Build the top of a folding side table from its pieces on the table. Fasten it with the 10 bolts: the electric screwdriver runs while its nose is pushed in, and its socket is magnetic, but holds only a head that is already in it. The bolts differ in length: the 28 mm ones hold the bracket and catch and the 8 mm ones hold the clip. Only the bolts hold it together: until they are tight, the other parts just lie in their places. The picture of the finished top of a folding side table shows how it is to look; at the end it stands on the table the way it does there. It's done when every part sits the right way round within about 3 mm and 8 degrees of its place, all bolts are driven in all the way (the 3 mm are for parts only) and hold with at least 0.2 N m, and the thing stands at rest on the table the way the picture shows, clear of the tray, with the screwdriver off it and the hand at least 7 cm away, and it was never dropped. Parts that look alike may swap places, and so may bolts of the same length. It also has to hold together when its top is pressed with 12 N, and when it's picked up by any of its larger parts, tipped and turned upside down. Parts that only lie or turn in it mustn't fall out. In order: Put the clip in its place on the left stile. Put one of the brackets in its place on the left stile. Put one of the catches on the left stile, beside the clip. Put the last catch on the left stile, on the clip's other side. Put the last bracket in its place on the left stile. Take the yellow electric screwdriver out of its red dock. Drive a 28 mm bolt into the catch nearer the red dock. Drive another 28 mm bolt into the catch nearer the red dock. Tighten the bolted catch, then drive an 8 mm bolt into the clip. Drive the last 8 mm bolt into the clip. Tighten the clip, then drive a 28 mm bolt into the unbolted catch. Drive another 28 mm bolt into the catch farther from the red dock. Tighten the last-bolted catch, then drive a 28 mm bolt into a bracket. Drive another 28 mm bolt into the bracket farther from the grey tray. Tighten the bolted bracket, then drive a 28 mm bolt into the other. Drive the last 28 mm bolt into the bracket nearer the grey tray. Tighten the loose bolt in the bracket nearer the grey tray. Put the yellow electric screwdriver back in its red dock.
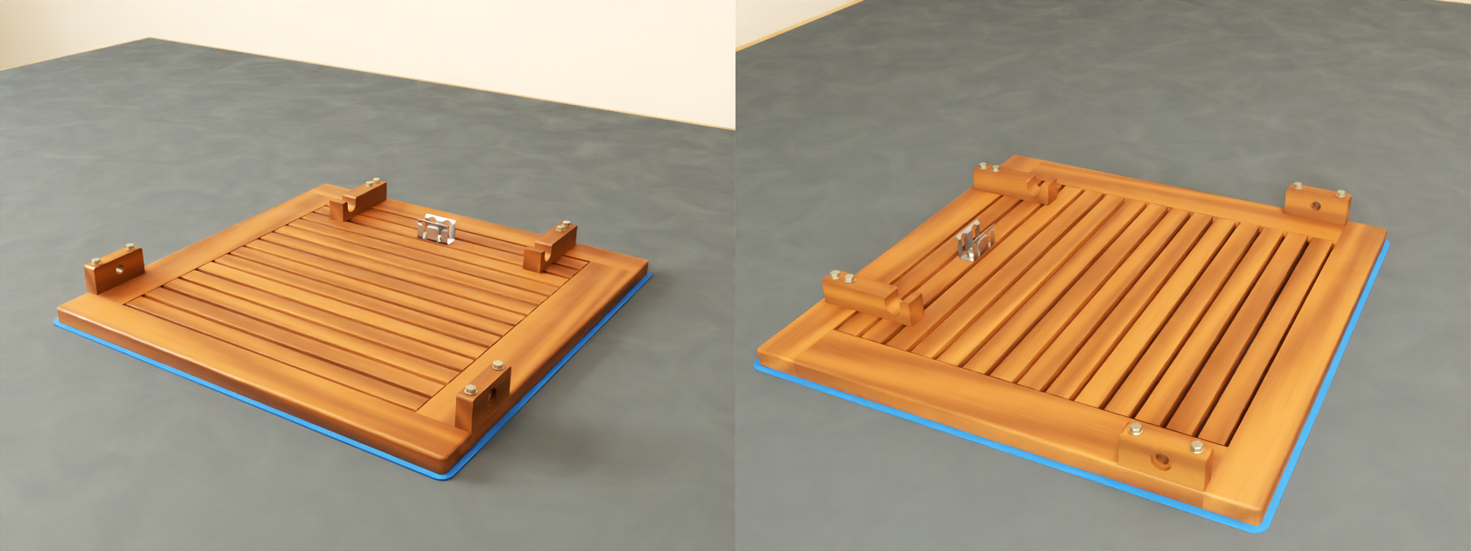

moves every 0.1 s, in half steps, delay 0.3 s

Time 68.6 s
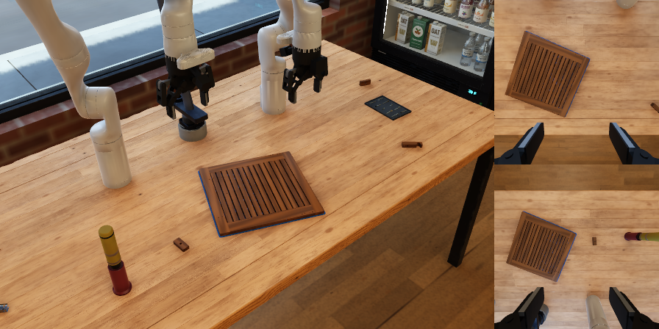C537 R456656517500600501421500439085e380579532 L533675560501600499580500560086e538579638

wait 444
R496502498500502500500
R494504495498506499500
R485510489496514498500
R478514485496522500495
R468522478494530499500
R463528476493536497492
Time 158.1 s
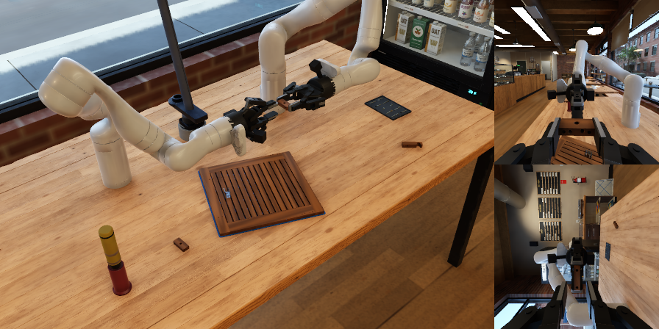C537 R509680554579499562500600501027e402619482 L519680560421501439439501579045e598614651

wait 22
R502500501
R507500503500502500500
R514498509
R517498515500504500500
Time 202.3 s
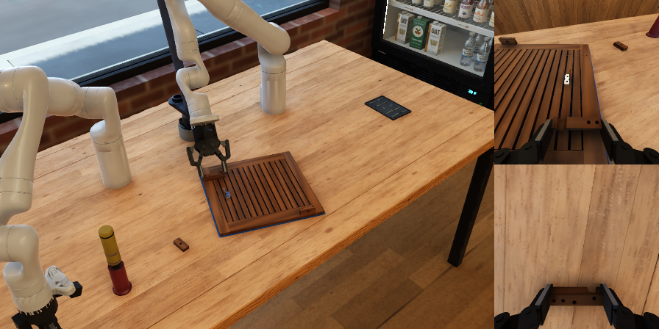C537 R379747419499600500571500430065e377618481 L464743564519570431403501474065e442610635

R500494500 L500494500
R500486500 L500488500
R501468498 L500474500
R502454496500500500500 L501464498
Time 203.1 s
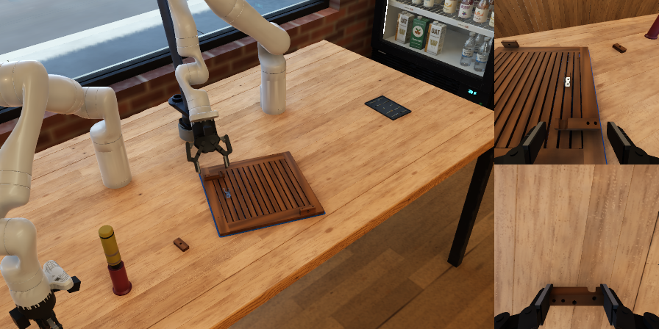C537 R380741419500600500571500430065e377615483 L464739564519571432403501474081e445606638

R573444524521496488500e510508494 L516432470488498530500e603442469
R582456528522496486500 L514432467486500533488e619446455
R589474531522496486500 L516434461485500535500e626454454
R595486532522496486500 L517436459485500535493e624464459
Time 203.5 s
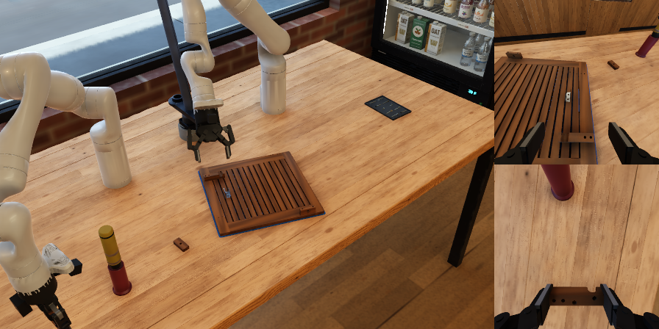C537 R387728421505600507572502431065e378613485 L466726561512570429404490474084e457595639

R596496535522496486500 L522442458488500534500e616474462
R591500537519498487500 L525448457489500532500e609482466
R584506538519498487500 L529458458490500531490e604492463
R582504537517498488500 L531470459491500529500e598504456
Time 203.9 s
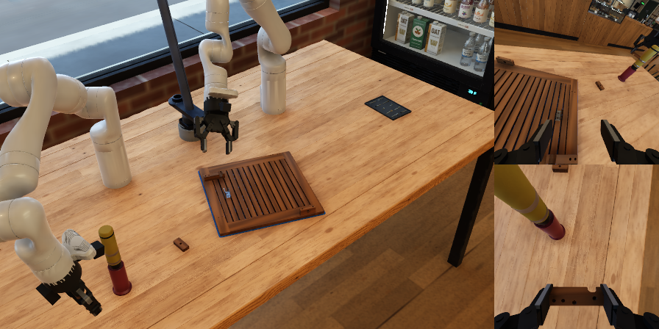C537 R405721427513597522574505433065e382616483 L469713553497563423410465475064e482586630

R575506538517498488500 L534480461492502527491e598512452
R573500537515498487500 L540488463492502527500e604522445
R572500539517498488500 L542492467492502527500e613530445
R573496542517498488500 L548498470493502528492e623540446
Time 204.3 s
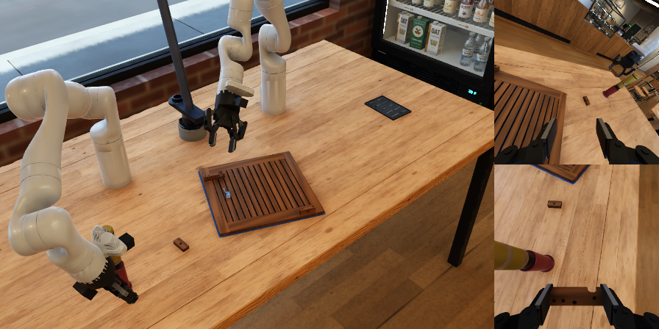C537 R423721434521591535576507435065e387622479 L474703544484555418420445478055e503583623

R572496545517498488500 L551502476493504528500e639550451
R571498547518498486500 L558504481493504530496e653562458
R573500550518498486500 L559504488493504530500e666572473
R573500552518498486500 L561502493493502530500e674582492
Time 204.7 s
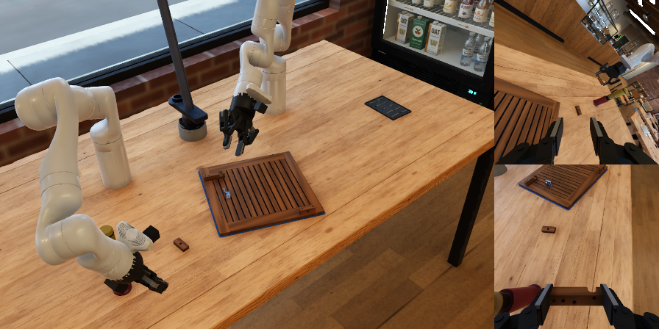C537 R438721443528585545577508437065e392626477 L483701537474547416431430482036e525588614

R573500557518498486500 L563504503492504531500e685598512
R572502563518498486500 L565508513491504533500e692618534
R573504566518498486500 L565514522491504533500e697640561
R571500565518498486500 L562520527493506534503e690662588
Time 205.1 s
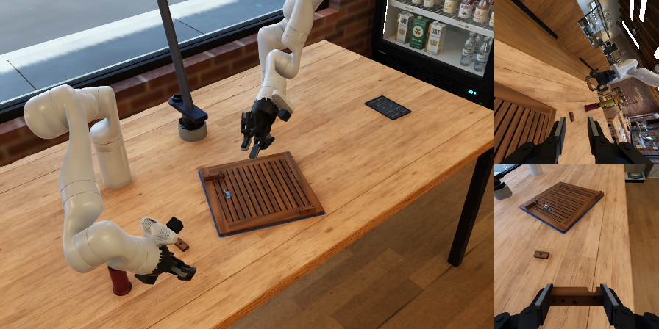C537 R454721453534576555579508440065e395630475 L494701535464537414446417486032e556601610

R569496564518498486500 L561524531493506534500e675680616
R563492563518500486500 L556526536492506531500e646686636
R557490562518500486500 L548526538493508530495e613690649
R558488565516500485500 L543526531493508528500e579684646
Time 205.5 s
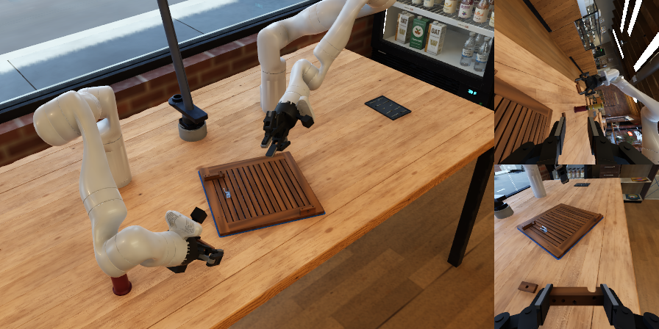C537 R467722465539566564581508442065e399633474 L505703538456525414464407491032e594626621

R560492573517498484500 L535526523495506529500e547678633
R562490583518498484500 L523524511496506522506e523654602
R563484586520500485500 L511518496498504514500
R563480587519500483500 L500512487498502508500
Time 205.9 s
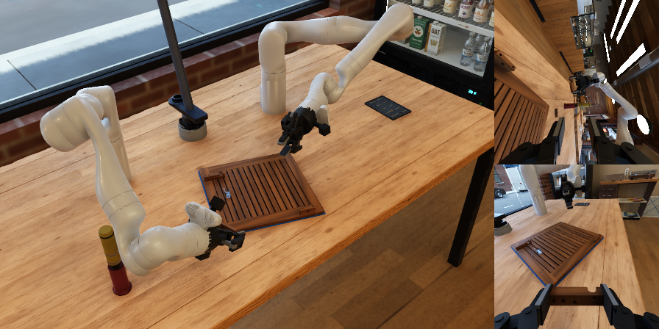C537 R482720480545552572582507444065e402636473 L517707546448509415487401498034e618662649

R559486590519500483500 L494506484
R555488590521500483500 L493502488
R552484591521500483500
R549482592519500483500
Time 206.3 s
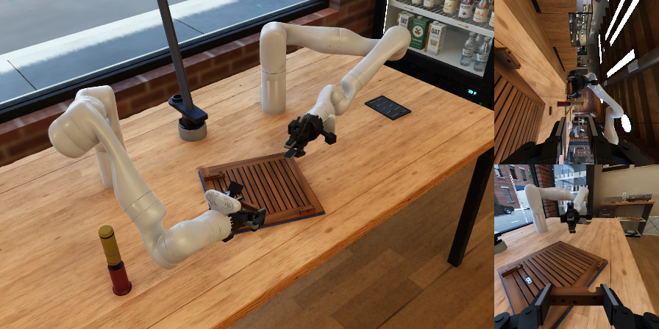C537 R495717498549537579584505446065e406639472 L520711546446500416498400501030e620684662

R548482589518500484500e515542492 L500502500
R544486585518500484500
R537488575516500485500
R527492559514502489500 L500500500
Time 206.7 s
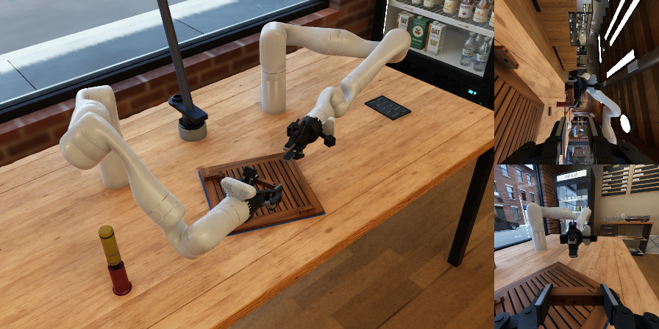C537 R505714515551521583585503447065e410646471 L519711544446500416499400501030e620685659

R518494542510502494500
R509496527504500495500
R503498512
hold
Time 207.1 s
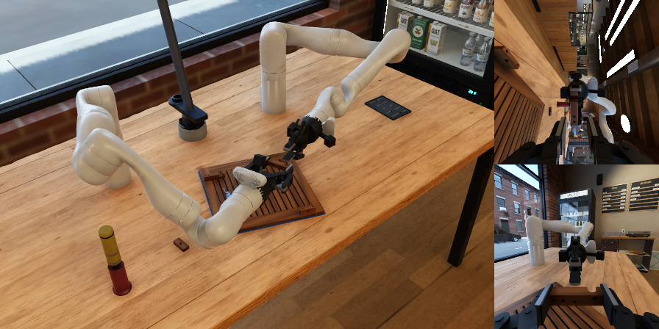C537 R514711531552505585585501448065e414655469 L519711544446500416499400501030e620685659

hold
hold
hold
hold
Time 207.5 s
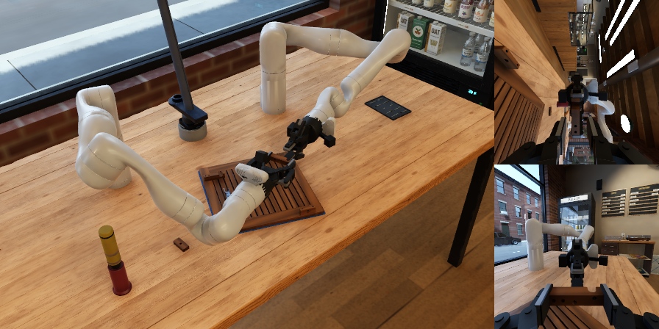C537 R516711537553501585585500447065e415657469 L519711544446500416499400501030e620685659

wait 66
L498500499
L497502496
L494502490
L492504485
L486502482
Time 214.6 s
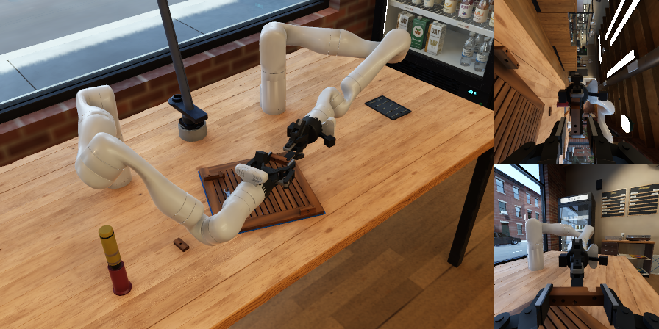C537 R516711536553501585585500447065e415657469 L519711544446500416499400501030e620685659

L487502481500498500500
L484500482
L492500485
L494500490
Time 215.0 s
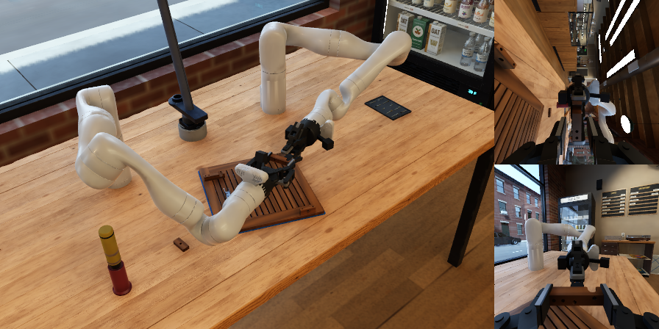C537 R516711536553501585585500447065e415657469 L517712541446500416499400501030e620685655

hold
hold
hold
L500500500500500500470
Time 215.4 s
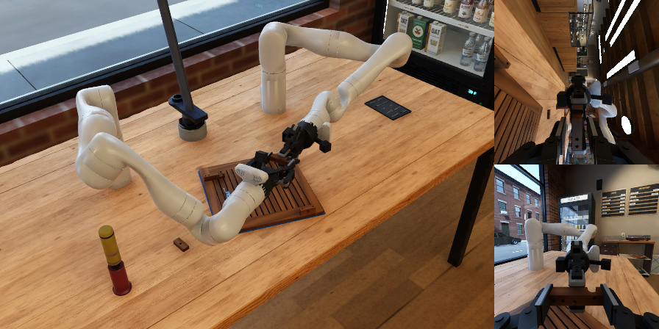C537 R516711536553501585585500447065e415657469 L515712538446500416499400501030e619684649

hold
hold
hold
hold
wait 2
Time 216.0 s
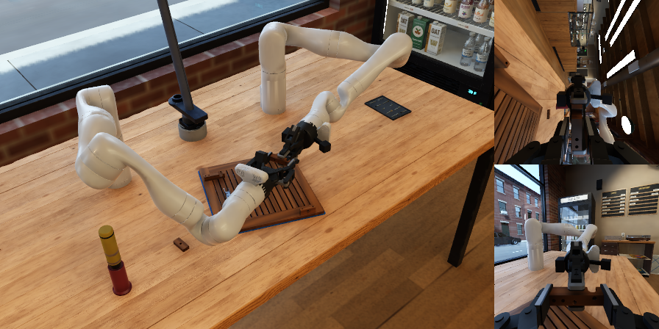C537 R516711536553501585585500447065e415657469 L515712538446500416499400501013e619684648

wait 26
R500498500500500500516
hold
hold
hold
hold
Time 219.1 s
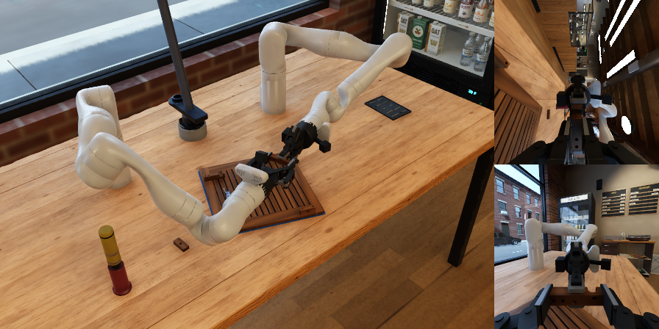C537 R516711536553501585585501447065e415657469 L515712538446500416499400501013e619684649

hold
R499500497 L501500503
R497500492 L504500506
R491500482 L507500512
R483502470 L511498519
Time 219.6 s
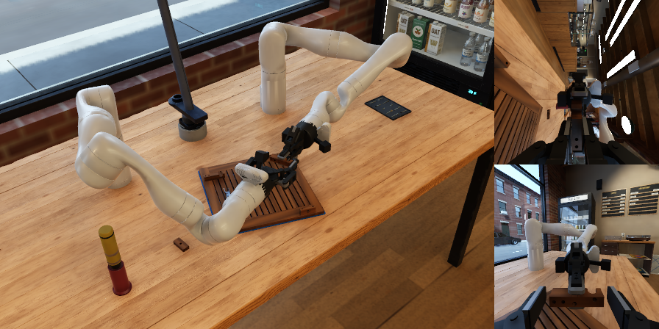C537 R516710536553501585585500447081e415657469 L515712538446500416499400501013e619684649

R474502461 L517498526
R465504457496500503500 L517500530503500499500
R460508454492500507503 L511502528504500500500
R457512460485500513503 L503504517509500500500
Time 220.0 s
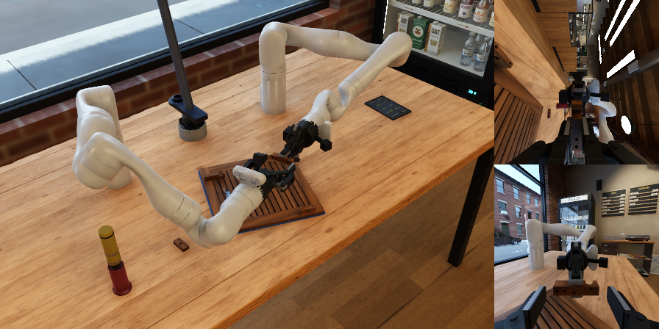C537 R514711533553501585585500447081e413657469 L517711541446500416499400501013e619684652

R454518467481500517496 L493510506518500500500
R449520471476500522500 L478514494528500498500e485378424
R447524472473502525491 L472520484533498496500e467344391
R448524473471502524500 L470520479536496495500e447340384
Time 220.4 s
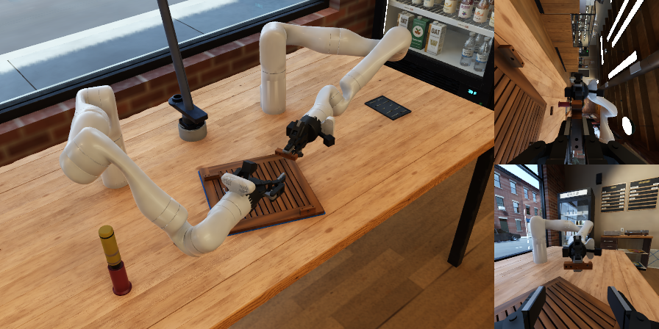C537 R506712524553508584585502447085e407651469 L519712546447503416499400497013e620682659

R451524477472500522497 L471518477536496495500
R454524476474500523500 L468516478536496495500
R452524475473502525497 L468518478537494496500
R449524476470502526500 L466518477537492496500
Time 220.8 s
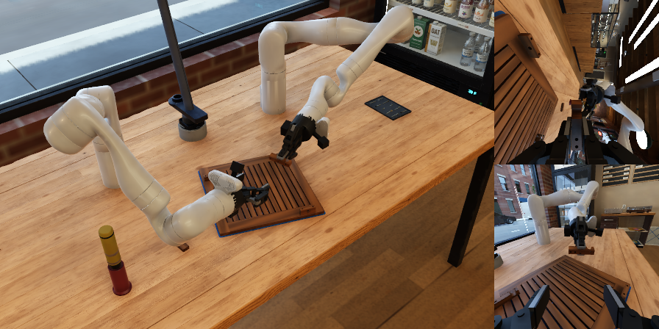C537 R495717518551532580583505445073e403634474 L514716544447522418498403476013e615655641

R447524472470504526497 L466516477536492495500
R447526472471504524500 L466516479537490493500
R447528472469504523497e504442548 L466516479537490493500
R448524473469504523500 L466514479537490493500
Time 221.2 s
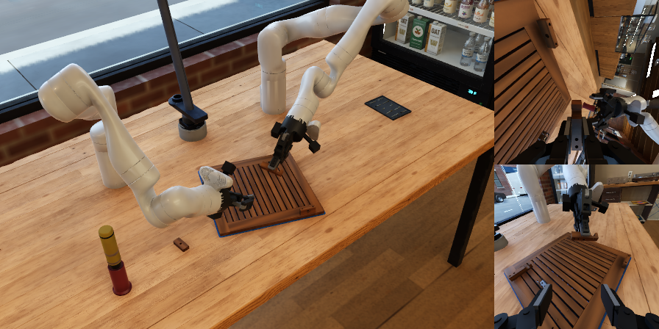C537 R486721514546552573582508443067e403619482 L508719540450541423497411454013e599631625

R448520475469504523500 L466516479537488493500
R445518476471504524500 L463514480537488491500
R446516474471504524500 L461512479536488490500
R450512474472504522500 L464508478534486489500
